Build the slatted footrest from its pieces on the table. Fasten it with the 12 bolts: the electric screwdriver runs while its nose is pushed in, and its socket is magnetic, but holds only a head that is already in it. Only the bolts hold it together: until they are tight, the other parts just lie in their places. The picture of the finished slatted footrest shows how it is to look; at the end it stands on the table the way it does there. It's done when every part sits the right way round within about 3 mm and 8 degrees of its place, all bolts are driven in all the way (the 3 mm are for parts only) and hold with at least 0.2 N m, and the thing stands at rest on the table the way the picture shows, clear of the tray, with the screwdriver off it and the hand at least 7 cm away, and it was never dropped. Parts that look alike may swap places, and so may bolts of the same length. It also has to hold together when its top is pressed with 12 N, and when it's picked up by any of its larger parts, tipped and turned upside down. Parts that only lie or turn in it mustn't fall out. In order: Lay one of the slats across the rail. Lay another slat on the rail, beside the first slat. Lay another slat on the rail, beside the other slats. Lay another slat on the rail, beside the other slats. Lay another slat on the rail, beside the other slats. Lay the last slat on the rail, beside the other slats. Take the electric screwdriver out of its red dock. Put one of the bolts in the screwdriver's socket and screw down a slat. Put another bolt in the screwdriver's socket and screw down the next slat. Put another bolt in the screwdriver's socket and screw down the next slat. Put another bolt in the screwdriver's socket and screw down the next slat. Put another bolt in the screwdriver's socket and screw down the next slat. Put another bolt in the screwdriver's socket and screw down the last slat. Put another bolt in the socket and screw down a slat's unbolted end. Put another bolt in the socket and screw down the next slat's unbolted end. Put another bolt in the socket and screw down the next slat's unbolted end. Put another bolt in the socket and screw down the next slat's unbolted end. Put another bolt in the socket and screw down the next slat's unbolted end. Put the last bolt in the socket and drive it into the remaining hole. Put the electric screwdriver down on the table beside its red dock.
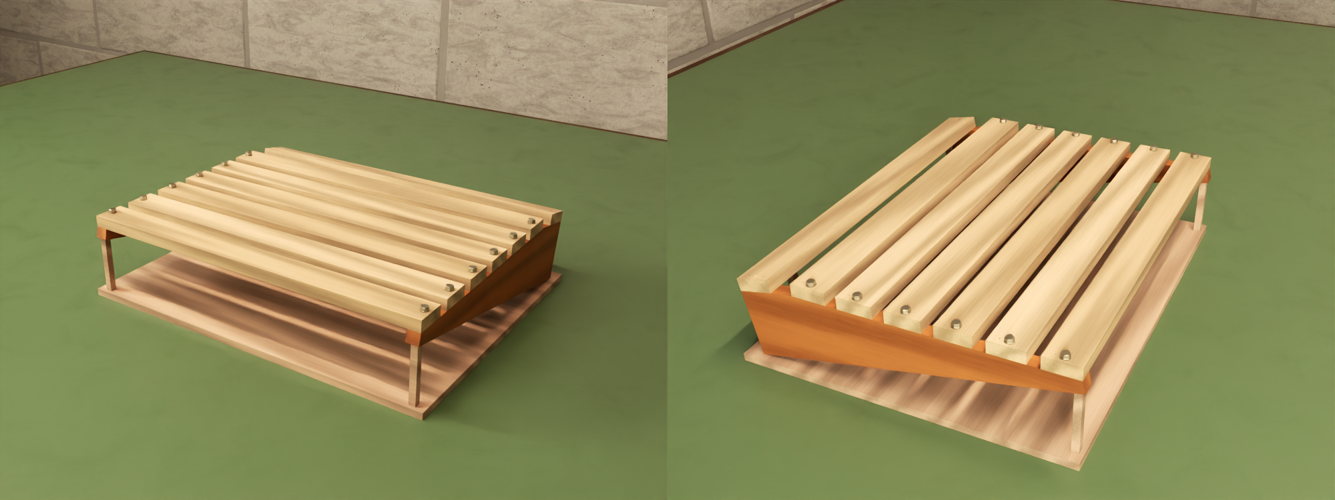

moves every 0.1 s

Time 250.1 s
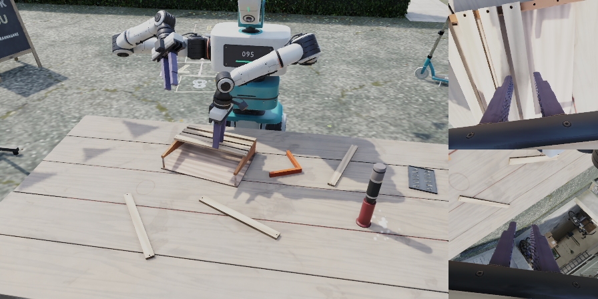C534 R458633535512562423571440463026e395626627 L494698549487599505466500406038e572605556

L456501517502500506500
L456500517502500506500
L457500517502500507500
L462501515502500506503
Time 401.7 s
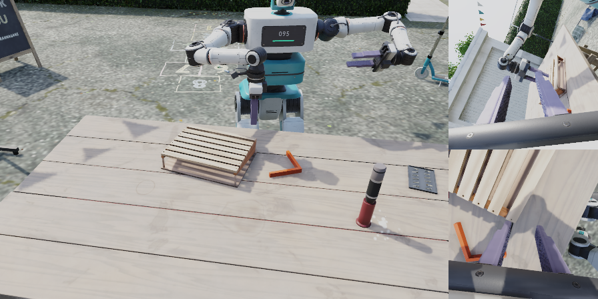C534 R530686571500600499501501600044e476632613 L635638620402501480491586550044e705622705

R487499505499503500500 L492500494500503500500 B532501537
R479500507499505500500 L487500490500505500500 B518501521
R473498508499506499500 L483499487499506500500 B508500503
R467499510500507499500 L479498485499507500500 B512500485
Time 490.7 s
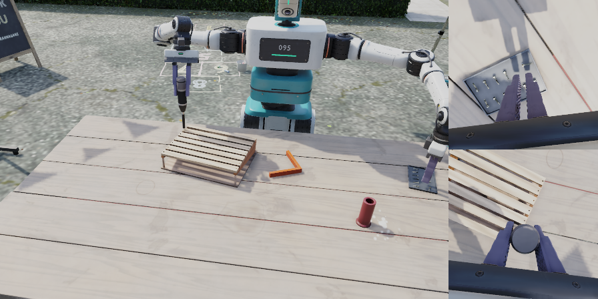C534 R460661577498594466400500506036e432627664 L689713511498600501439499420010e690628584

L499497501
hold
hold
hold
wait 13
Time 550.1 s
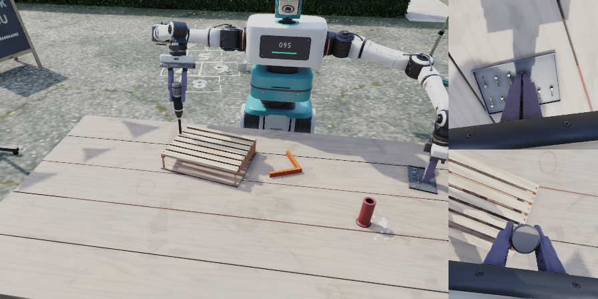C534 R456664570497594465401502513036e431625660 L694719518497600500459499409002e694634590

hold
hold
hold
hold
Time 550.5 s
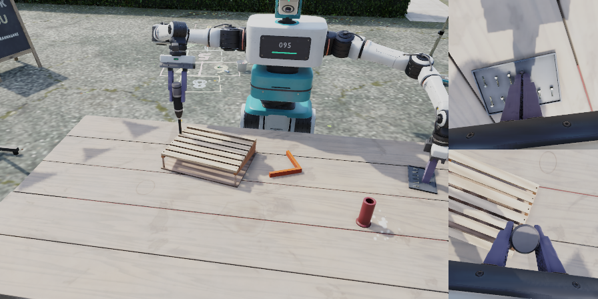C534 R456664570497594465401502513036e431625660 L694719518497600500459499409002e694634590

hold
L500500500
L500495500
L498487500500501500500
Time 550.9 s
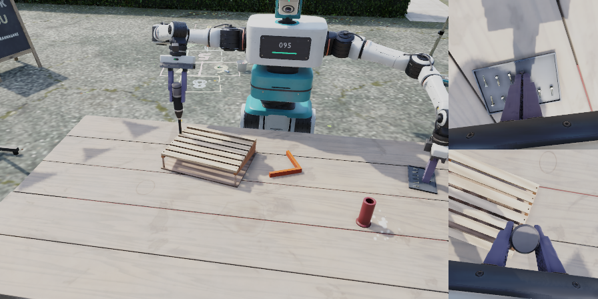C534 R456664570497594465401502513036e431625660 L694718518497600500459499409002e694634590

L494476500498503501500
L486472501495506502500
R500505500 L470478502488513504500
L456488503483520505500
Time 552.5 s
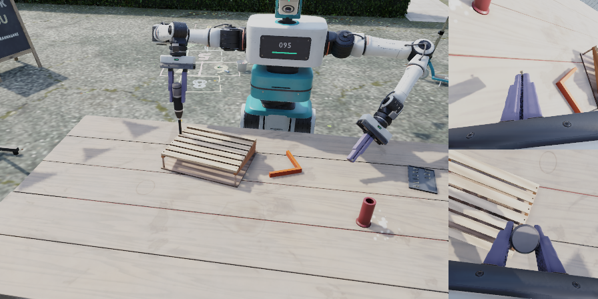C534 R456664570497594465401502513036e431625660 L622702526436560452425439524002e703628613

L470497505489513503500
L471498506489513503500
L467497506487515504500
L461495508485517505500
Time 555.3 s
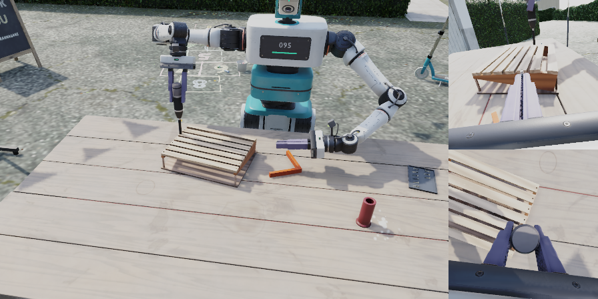C534 R456664570497594465401502513036e431625660 L553696543402514516515499599002e672667582

R502499498501493502500
R501497499
R500497500
R500495500
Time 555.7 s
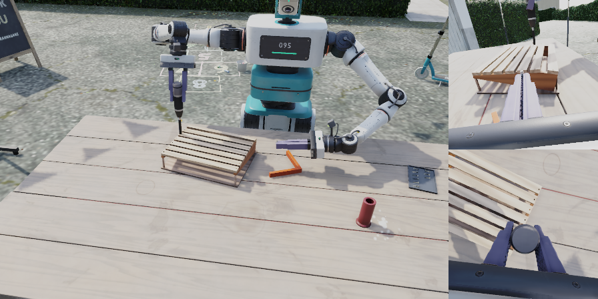C534 R457663569498594466400500507036e431625659 L553696543402514516515499599002e672667582

R500493500
R500493499
R500496498
hold
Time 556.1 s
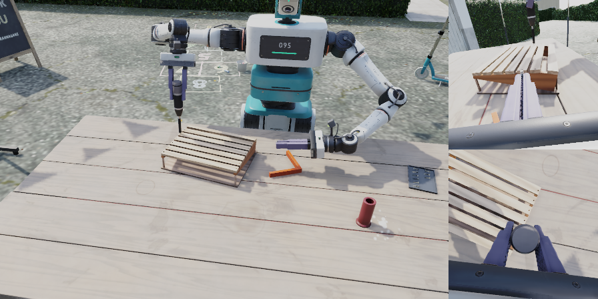C534 R457661569497594466400500507036e431624658 L553696543402514516515499599002e672667582

hold
R500499500
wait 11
R500498500
R501493500
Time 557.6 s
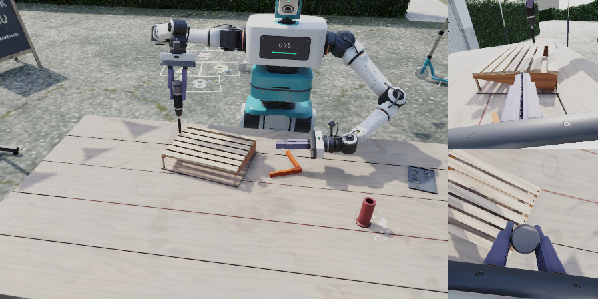C534 R457661569497594466400500507036e431624658 L553696543402514516515499599002e672667582

R503487500500499500500
R513481497
R524477492500499500500
R535477489500498500500
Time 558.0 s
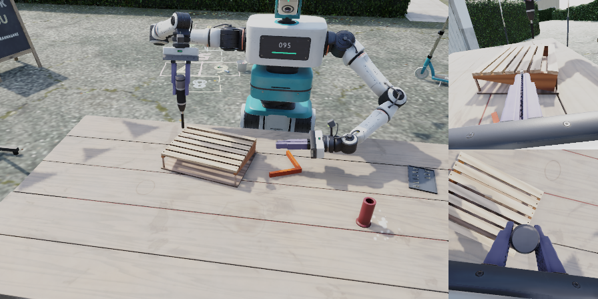C534 R461655568498594466400500506036e430622651 L553696543402514516515499599002e672667582

R542477488500497499500
R545478487500497500500
R546480486500497500500e508478457
R547482486499497499500
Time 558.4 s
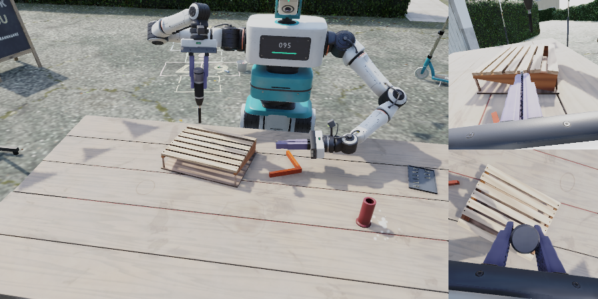C534 R481645562499594466400500501036e433614632 L553696543402514515515499599002e672667582

R547484486499497499500
R548487485
R549489484500497499500e523479459
R549493485499497499500
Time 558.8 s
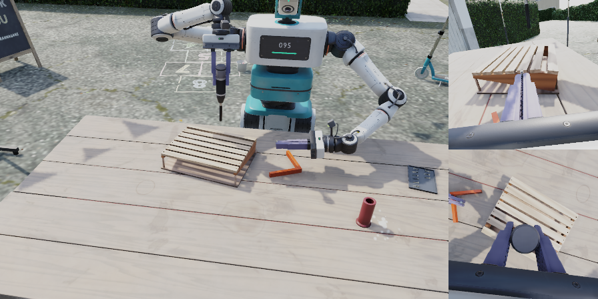C534 R502640555501594466400500498036e441605614 L553696543402514516515498599002e672667582

R548496486499497500500
R549500486499497500500
R549503485500497499500e531488468
R548505485500497499500
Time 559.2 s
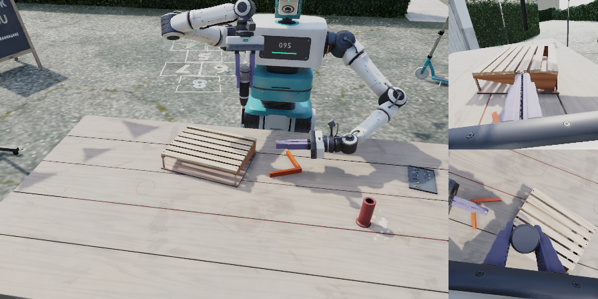C534 R524640549503594466400500493036e455599598 L553696543402514515515499599002e672667582

R547507486499497499500
R548510486499497499500
R547512486499497499500
R541514488
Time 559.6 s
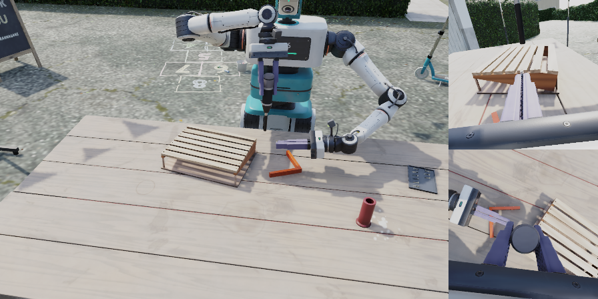C534 R542644544504594466401501490036e471597586 L553696543402514515515499599002e672667582

R532515491499498500500
R518514495500498500500
R506511498
R500506500
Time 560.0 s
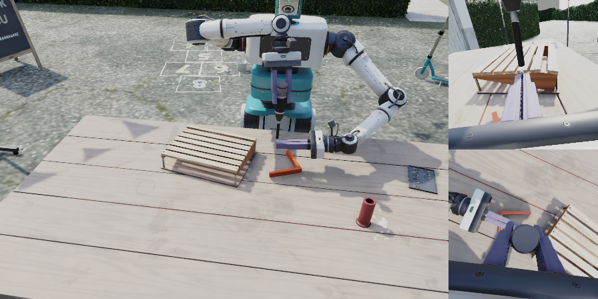C534 R554651540505594466401501487036e478599581 L553696543402514516515499599002e672667582

hold
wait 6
R500499500
hold
hold
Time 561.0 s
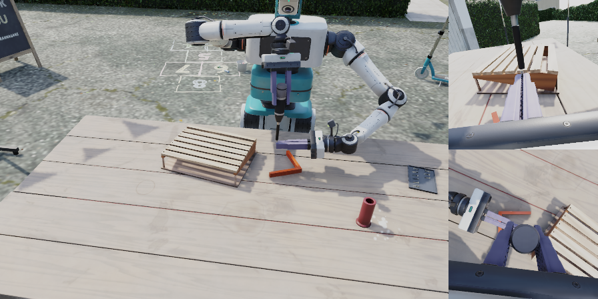C534 R554651540505594466401501487036e478599581 L553696543402514516515499599002e672667582

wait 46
R500500500
R500501499
R500503499
R501503500
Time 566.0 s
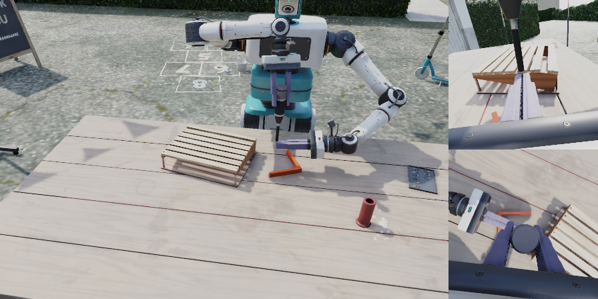C534 R554652540505594466401501487036e478600581 L553696543402514516515499599002e672667582

R500502501
R500501501
R500502501 L500498500
R501502501 L500498500500500501500
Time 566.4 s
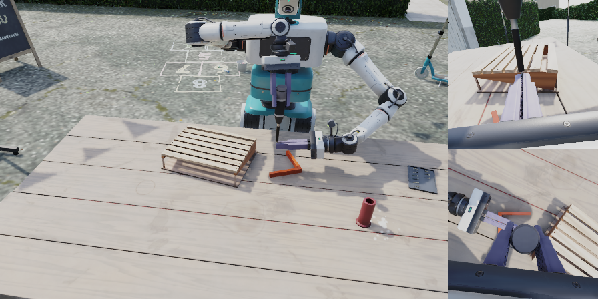C534 R554653540505594465401501487036e478600581 L553696543402515515515498599002e672667582

R502502501
R501502500
R499503500
R498505501
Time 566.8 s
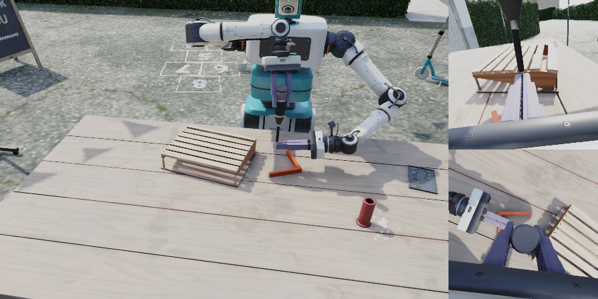C534 R554654540505594465401501487036e478600581 L554696543402515515515499599002e673667582

R500506500e498500501
R502506499 Le500497498
hold
R499503499
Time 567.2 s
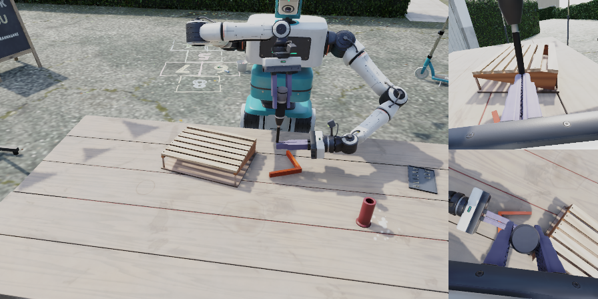C534 R555655540505594466401501487036e478600581 L554696543402515515515499599002e673666581

R498503499
R499503498
R501502499
R500501499
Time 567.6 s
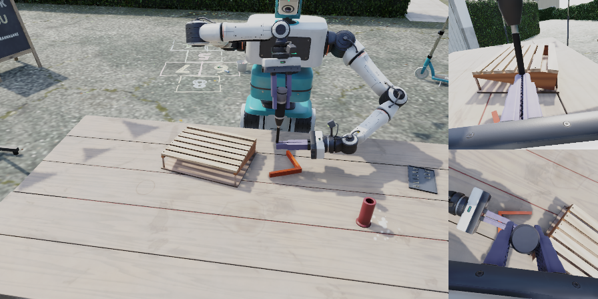C534 R554655540506594466401501487036e478600580 L553696543402515515515499599002e673666581

R499499500
R499498500
R499497500
hold
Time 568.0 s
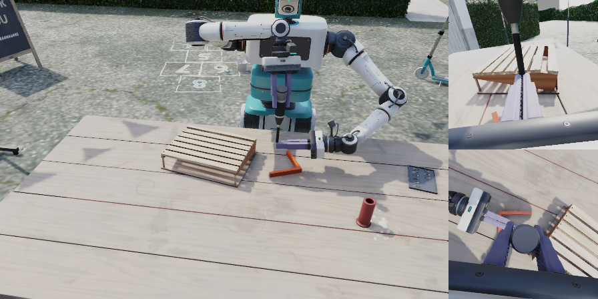C534 R554654540506594466401501487036e478600581 L553696543402514515515499599002e673666581

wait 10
L500500501500500500514
L500500501500500500508
hold
hold
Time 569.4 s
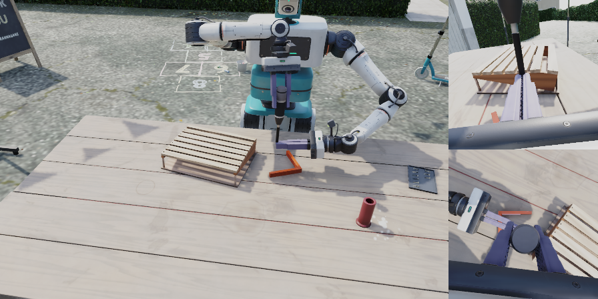C534 R554654540506594466401502487036e478600581 L553696543402514515515499599002e673666581

hold
hold
R500496500 L504499499
R501492500 L509499498
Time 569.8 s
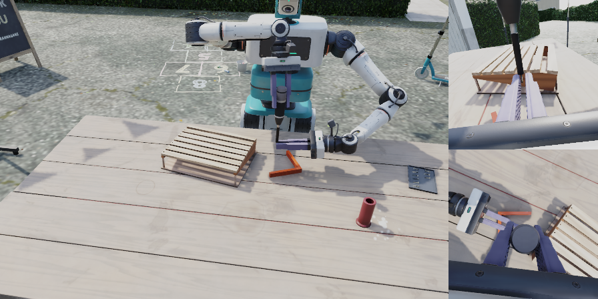C534 R554654540505594466401501487036e478600581 L554696543402514515515499599010e673666581

R497485501500502500500 L518499497501500499500
R490478503500505500500 L528499496504499497500
R477475505499510499500 L538500495510497492500
R463479508499515500500 L546503494517494487500
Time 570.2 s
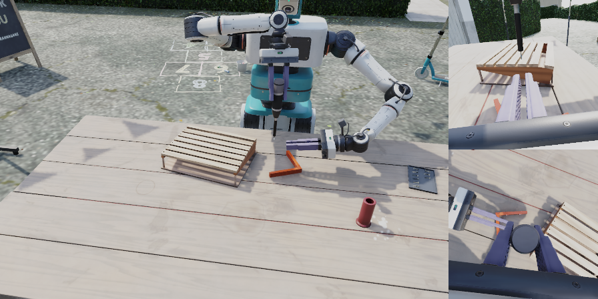C534 R549646540503594465400501495036e475596584 L566695541403519514513490599010e680660584

R454483509500519500500 L551505494521492484500
R453484510501521500500 L553506494523492483500
R452485510500521500500 L553506495523491482500
R451488511500521501500e476490526 L553506495523489482500
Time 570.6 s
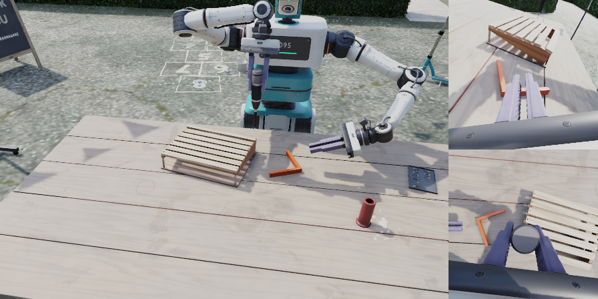C534 R528639544493594466403502525036e464594592 L588698539408538512493457590010e691647590

R450491512500522501500e477487530 L553505495523487483500
R450493512500522500500e477492529 L553505494522486483500
R450496512500521500500e478493530 L552506494521484483500
R450499512501521500500 L551505494520482483500
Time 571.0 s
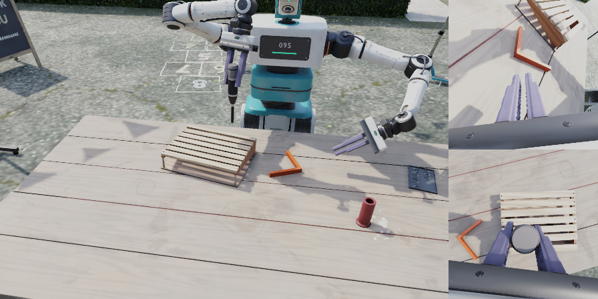C534 R506637549482594470416502555036e454590605 L611700536419557509462436567010e697637597

R451502512500522500500e482499527 L550505495519481483500
R452504512500522501500e483499528 L548505495519480483500
R452506512500521501500 L547504495518479483500
R453509512500521500500e484511522 L547504494516478484500
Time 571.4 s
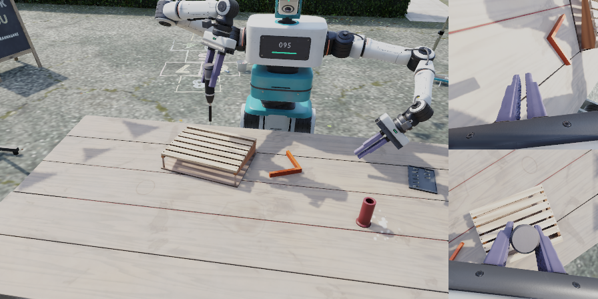C534 R484639554473594477438501579036e445591616 L633702534433574505430436532010e700631602

R453512512500521500500e486507524 L546504494515476485500
R454513513500521501500 L546504495514475485500
R455514513500520501500 L546504495512474485500
R455516511500520500500e488516518 L545504496511474486500
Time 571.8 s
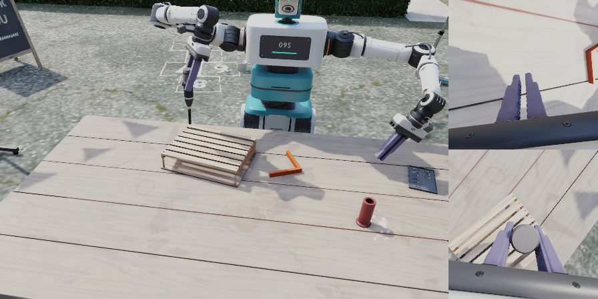C534 R463645560467594487466501594036e439597626 L653704532451587500413451489010e701629606

R460518510500518500500 L544503495510473487500
R470520508500513500500 L543502495509472487500
R482519505500508501500 L543502495508472486500
R492515502 L542503496508472486500
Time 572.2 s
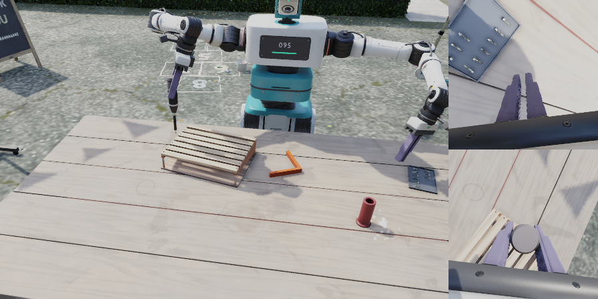C534 R449654564466594494486502599036e435604631 L672705530470595496419472448010e702628608

R499509500500501500500 L542503496507472487500
R501503500 L542502496506472487500
L539505497506473488500
L534512498506477489500
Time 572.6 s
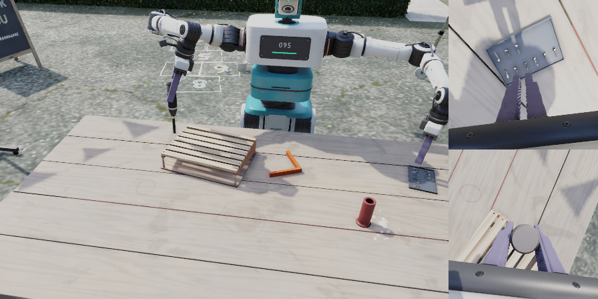C534 R448657564466594494487501599036e435605631 L690706529490599497445492417010e701628605

L524516499504484492500
L511516500501493496500
L503511501
L500505501500500499500
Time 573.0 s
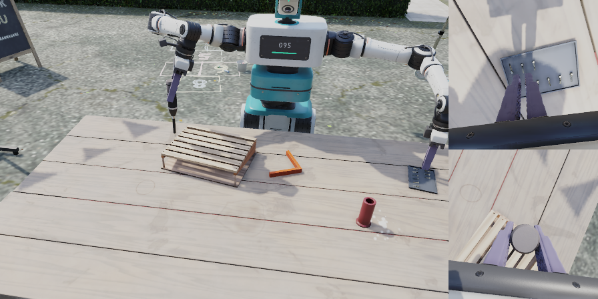C534 R449657564466594494487501599036e435605631 L697712529497600500457499410010e700630603

hold
hold
hold
hold
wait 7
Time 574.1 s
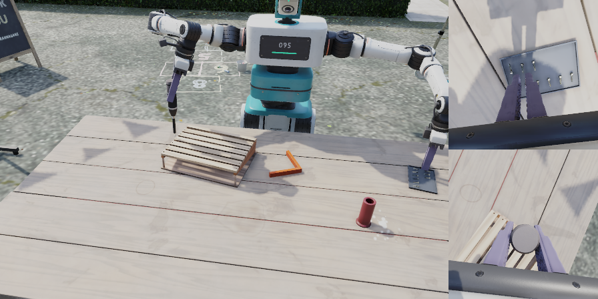C534 R449657564466594494487501599036e435605631 L696712529498600500457499410010e700630603

hold
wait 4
R501500501
R503502501
R504503501
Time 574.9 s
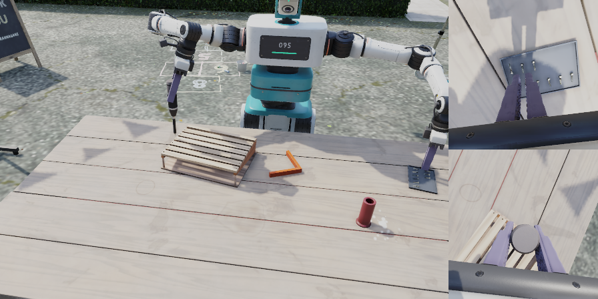C534 R449657564466594494487502599036e435605631 L696712529498600500457499410010e700630603

R504503500
R502502500
R500502500
R501501500
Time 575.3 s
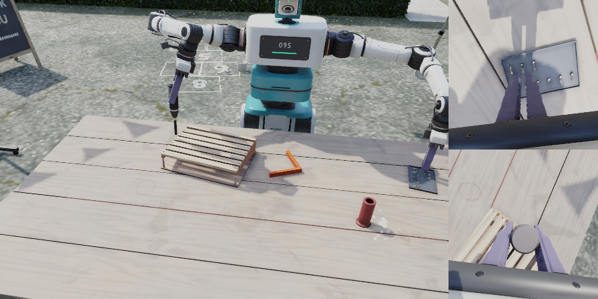C534 R450659564465594494487502599036e435605631 L696712529498600500457499410010e700630603

R503500500
R501500501
R499501501
R499500500 L500500500
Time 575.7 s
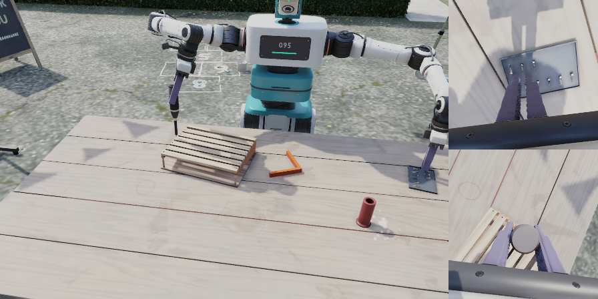C534 R450659564465594494487501599036e435605631 L696713529498600500457499410010e700630603

R501499498
R502499499
R501499502
R499499502
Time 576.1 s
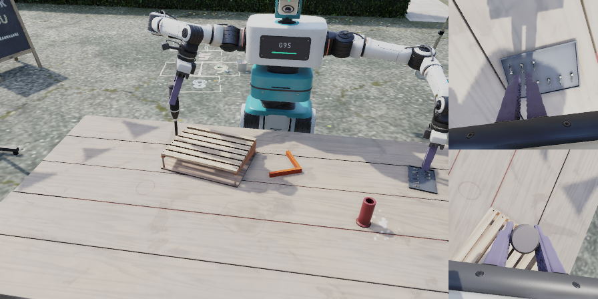C534 R450660564465594494487501599036e435605631 L697713529498600500457499410010e700630603

R498498499
R501499499
R503499501
R502499501
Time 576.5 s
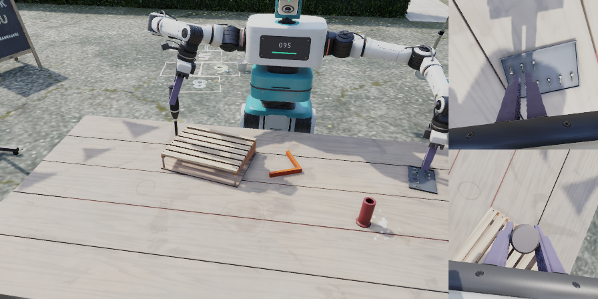C534 R450660564465594494487501599036e435606631 L696713529498600500457499410010e700630603

R500500500
R499501499
R499502500
R500503500
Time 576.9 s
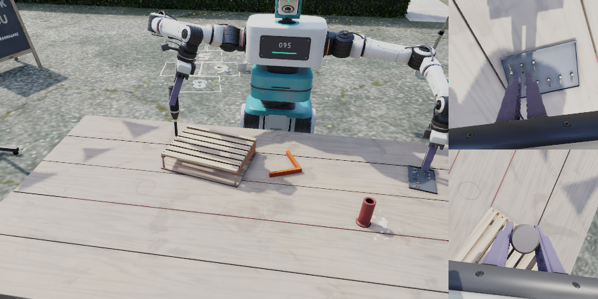C534 R450661564466594494487501599036e435606631 L696713529498600500457499410010e700630603

R500504500
R500504500
R500505500
R500505500
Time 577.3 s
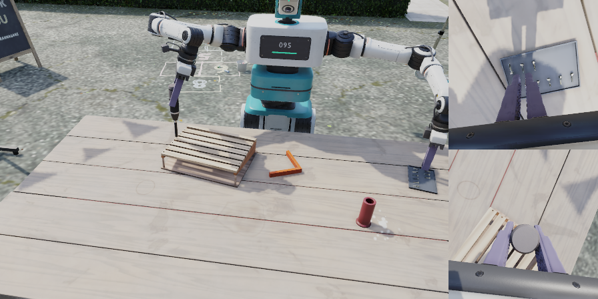C534 R450662564465594494487501599036e435606631 L697713529498600500457499410010e700630603

hold
R500499500
hold
hold
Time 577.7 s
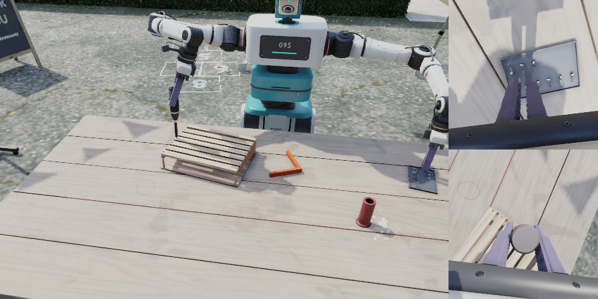C534 R450662564465594494487501599036e435606631 L697713529498600500457499410010e700630603

hold
hold
hold
hold
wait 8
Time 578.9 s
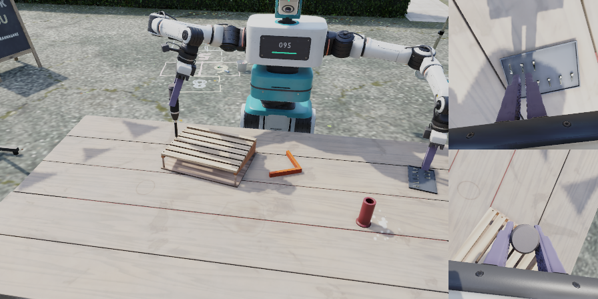C534 R450662564465594494487501599036e435606631 L697713529498600500457499410010e700630603

hold
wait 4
R499502500
R497504500
R498504499
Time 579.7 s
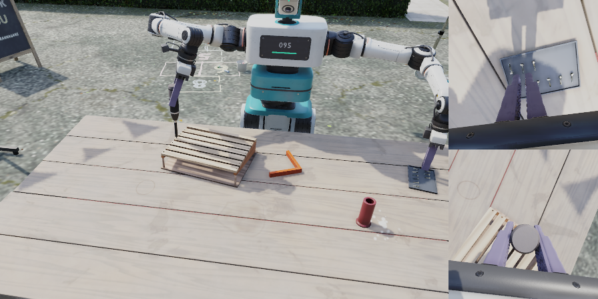C534 R450662564466594494487502599036e434607631 L697713529498600500457499410010e700630603

R500504497
R502504498
R503504501
R501504503
